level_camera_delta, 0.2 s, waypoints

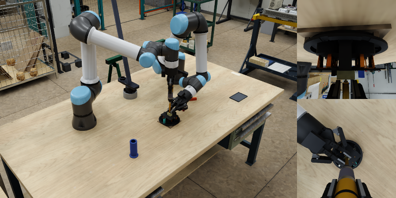R 128 832 1481, 1 100 2, -12 2 -99, 30. L 146 985 1495, -69 39 -61, 66 0 -75, 19. Camera 1067, 0 52 85, 100 0 0

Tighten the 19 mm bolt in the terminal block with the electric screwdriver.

R501501500500500500470 L499502500501500500500
